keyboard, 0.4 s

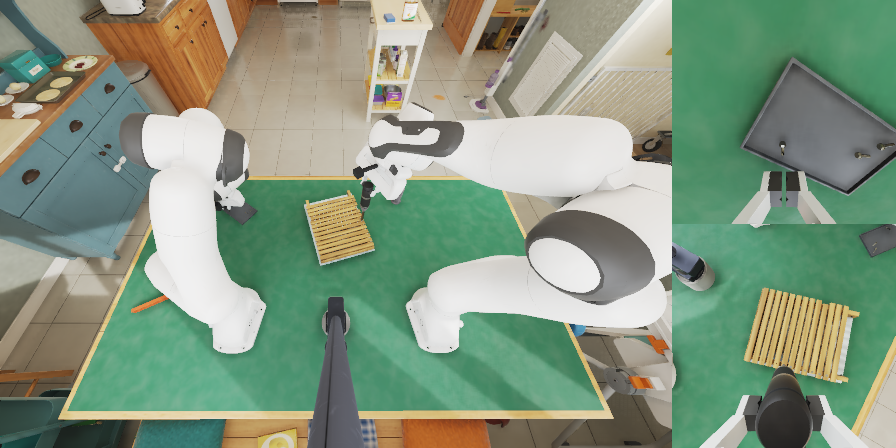R 112 607 495, -40 89 -22, -50 -1 87, 36. L -506 854 583, 1 100 -1, 100 -1 -8, 3. Head 0 60. Camera 1656, 0 87 50, 100 0 0

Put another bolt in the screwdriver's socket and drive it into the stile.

R> d1 x10 L> a1 f1 z3
